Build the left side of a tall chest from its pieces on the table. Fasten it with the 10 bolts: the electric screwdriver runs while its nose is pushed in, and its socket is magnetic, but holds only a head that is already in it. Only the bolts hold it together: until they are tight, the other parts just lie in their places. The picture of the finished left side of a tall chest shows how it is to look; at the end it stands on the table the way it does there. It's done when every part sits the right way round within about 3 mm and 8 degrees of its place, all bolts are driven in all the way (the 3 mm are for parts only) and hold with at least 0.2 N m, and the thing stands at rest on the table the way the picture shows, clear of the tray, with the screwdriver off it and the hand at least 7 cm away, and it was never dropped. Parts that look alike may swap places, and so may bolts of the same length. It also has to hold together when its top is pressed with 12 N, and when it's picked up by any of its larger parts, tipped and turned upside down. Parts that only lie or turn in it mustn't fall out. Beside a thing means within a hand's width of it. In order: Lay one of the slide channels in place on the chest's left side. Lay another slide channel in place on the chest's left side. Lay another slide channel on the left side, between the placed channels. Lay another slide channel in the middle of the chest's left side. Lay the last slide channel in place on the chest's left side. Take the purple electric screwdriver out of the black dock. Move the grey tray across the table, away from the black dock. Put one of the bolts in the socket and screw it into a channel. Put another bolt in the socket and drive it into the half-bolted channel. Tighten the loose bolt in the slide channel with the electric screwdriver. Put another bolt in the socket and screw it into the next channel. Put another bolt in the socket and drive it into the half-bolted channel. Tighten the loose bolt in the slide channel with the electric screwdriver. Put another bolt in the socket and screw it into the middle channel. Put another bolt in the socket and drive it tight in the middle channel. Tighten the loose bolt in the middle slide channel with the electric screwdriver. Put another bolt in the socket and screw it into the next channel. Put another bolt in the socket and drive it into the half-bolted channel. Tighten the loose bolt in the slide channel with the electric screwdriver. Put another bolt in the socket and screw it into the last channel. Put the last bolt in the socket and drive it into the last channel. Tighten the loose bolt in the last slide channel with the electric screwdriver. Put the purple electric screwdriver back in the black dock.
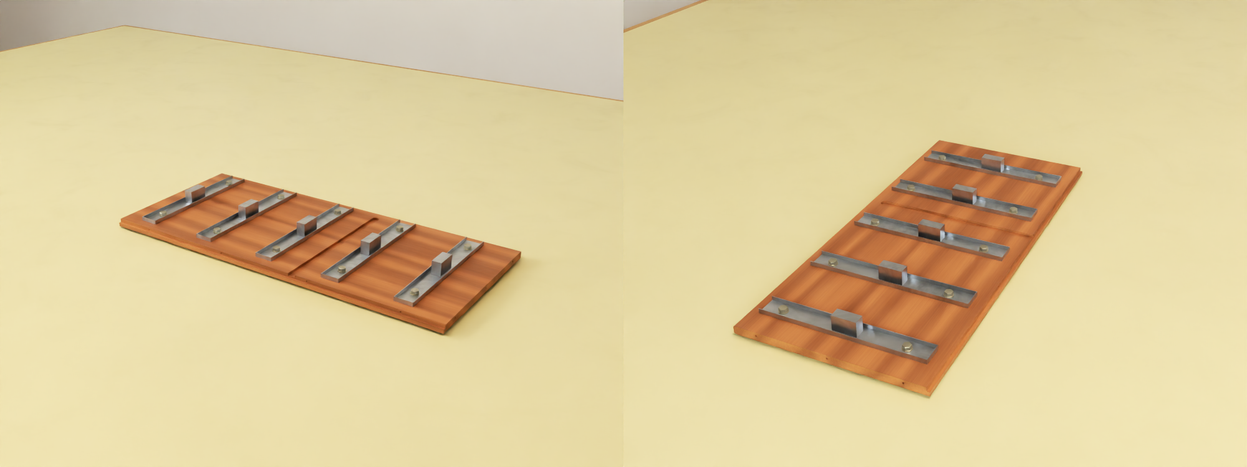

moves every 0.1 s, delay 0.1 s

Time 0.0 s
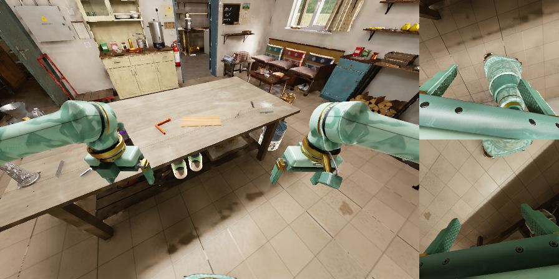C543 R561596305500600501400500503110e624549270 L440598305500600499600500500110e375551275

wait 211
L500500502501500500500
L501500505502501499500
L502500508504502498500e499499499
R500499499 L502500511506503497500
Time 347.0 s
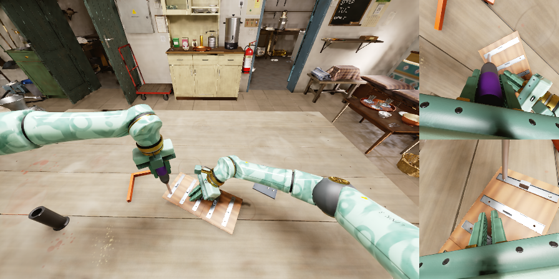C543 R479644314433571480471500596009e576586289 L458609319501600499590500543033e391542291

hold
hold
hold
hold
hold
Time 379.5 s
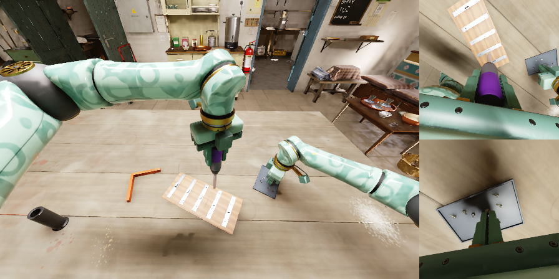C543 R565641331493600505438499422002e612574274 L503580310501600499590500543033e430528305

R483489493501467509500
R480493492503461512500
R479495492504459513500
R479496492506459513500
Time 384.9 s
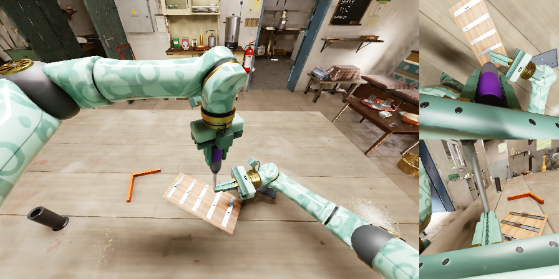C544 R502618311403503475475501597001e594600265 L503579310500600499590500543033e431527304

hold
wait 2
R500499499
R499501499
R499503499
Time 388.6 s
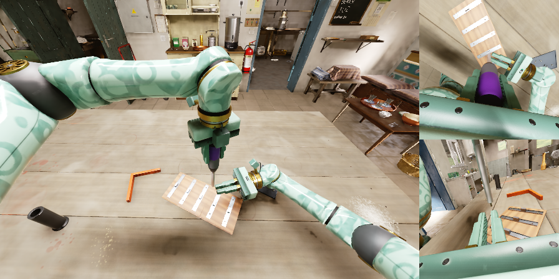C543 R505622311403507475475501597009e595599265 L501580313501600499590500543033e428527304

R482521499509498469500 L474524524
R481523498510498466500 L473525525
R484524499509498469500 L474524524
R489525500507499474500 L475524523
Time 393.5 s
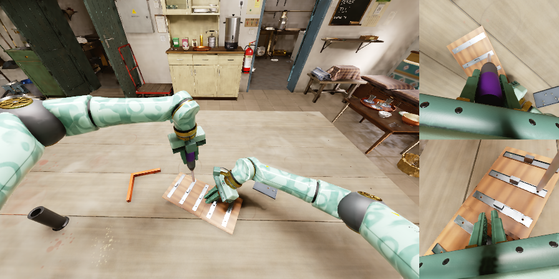C543 R495643312433571479471501596009e589590281 L481606332501600499590500543033e415542303

hold
L500500500
hold
L500499500
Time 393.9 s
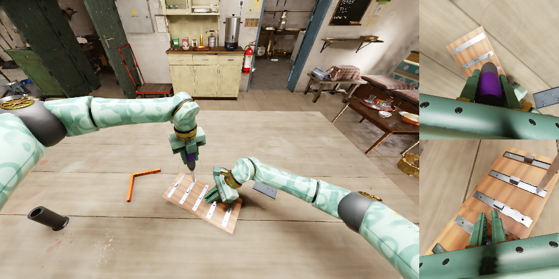C543 R495643312433571479471501596009e589590281 L481607332501600499590500543033e415542303

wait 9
L500500500
L500501500
L500502500
hold
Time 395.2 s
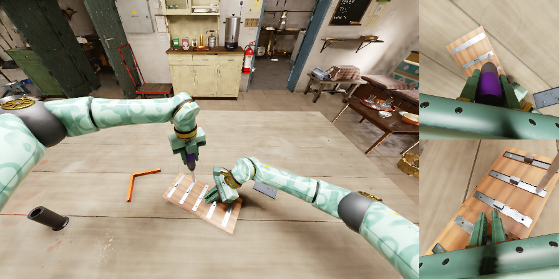C543 R495643312433571479471501596009e589590281 L481607332501600499590500543033e415542303

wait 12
L500500501
L500499501
hold
hold
hold
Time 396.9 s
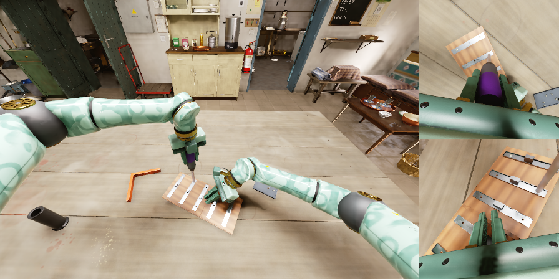C543 R495643312433571479471501596009e589590281 L481607332501600499590500543033e415542303

L499500501
hold
hold
L500500500
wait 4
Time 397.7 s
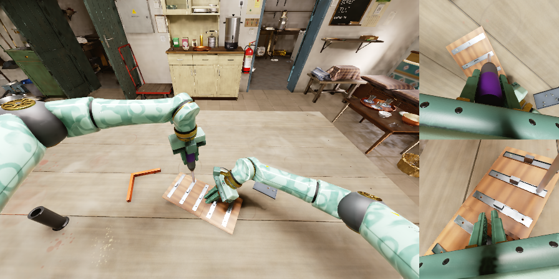C543 R495643312433571479471501596009e589590281 L481608332501600499590500543033e415542303

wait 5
L500503500
L500506500
hold
hold
hold
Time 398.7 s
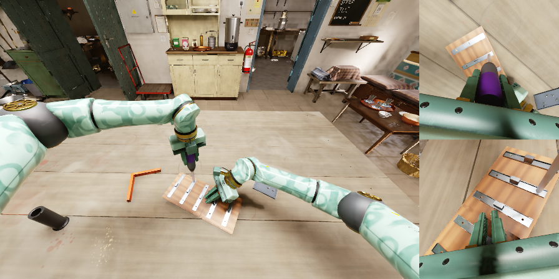C543 R495643312433571479471500596009e589590281 L481608332501600499590500543033e415543303

hold
hold
hold
hold
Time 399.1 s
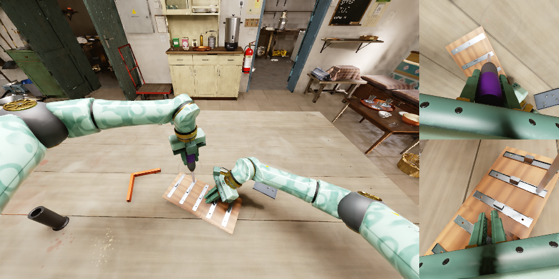C543 R495643312433571479471500596009e589590281 L481608332500600499590500543033e415543303

hold
hold
hold
hold
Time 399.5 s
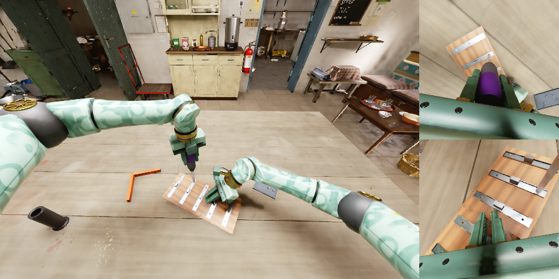C543 R495643312433571479471500596009e589590281 L481608332501600499590500543033e415543303

hold
hold
hold
L500501500
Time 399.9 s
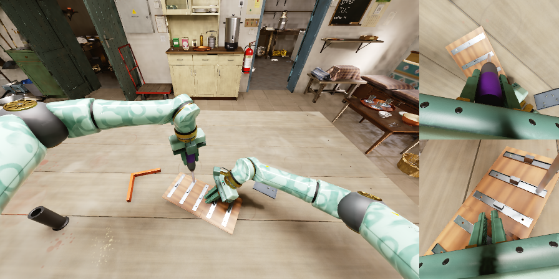C543 R495643312433571479471500596009e589590281 L481608332501600499590500543033e415543303

L499499501
L499499501
hold
L500500500
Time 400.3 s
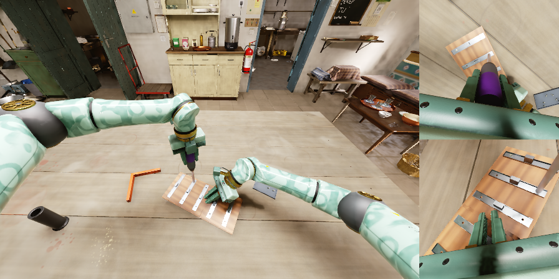C543 R495643312433571479471501596009e589590281 L481608332501600499590500543033e415543303

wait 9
L500499500
L500493500
L500486500
L500481500
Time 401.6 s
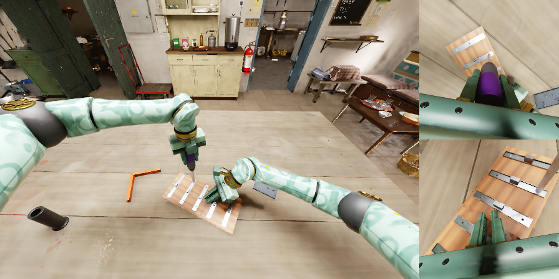C543 R495643312433571479471501596009e589590281 L481607332501600499590500543033e415542303

L500483500
L500490501
hold
hold
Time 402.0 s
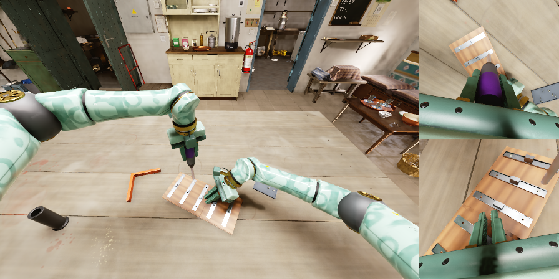C543 R495643312433571479471501596009e589590281 L481601332501600499590500543033e415538303

hold
hold
hold
hold
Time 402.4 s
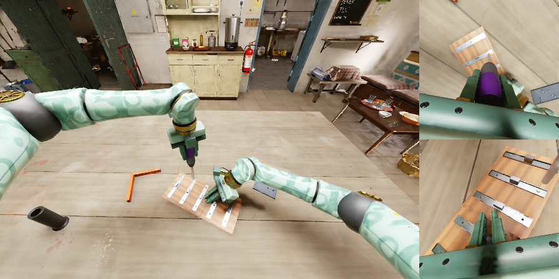C543 R495643312433571479471501596009e589590281 L481601332501600499590500543033e415538303

hold
hold
hold
hold
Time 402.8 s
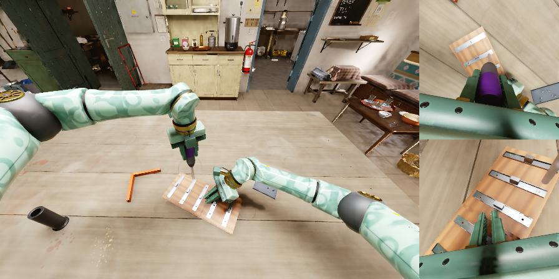C543 R495643312433571479471501596009e589590281 L481601332501600499590500543033e415538303

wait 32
L500499500
R500503499 L501496500
R501498500 L502492499
R504491501497503497500 L506486494e502496500
R507485502494507496500 L511480488
R513485504489515493500 L518477480
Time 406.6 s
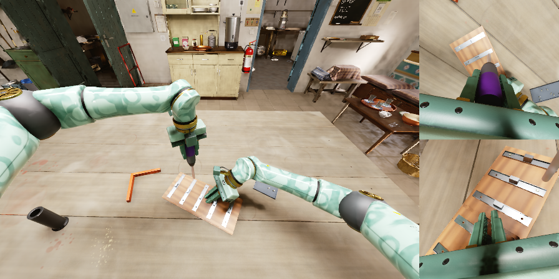C544 R496642312434572479473503596009e590588281 L482598331501600499590500543033e415537302

R519489507483522490500 L524477474
R523492510479526488500 L528476473
R524496510478528487500 L528477472
R524498510479530487500 L527478473
